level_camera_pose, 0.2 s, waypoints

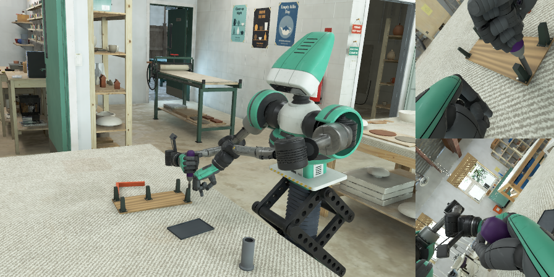R 12 491 1531, 96 -11 -27, -28 -9 -96, 0, tips 35 63 103, 20 35 71, 6 36 68, -9 33 63, -22 32 59. L 8 602 1433, 0 100 -1, 100 0 -2, 0, tips 21 -44 81, 17 -48 125, 6 -43 74, -10 -40 66, -22 -39 60. Base. Camera 686, 1 25 97, 100 -5 0
R503623633596489473472491404000t500500500i500500500m500500500r500500500l500500500 L502650608500600499600500498000t500500500i500500500m500500500r500500500l500500500 B500500500

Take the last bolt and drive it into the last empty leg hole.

Rt499502499i502510483m501509488r499511492l499510490 Li500500501m501500500
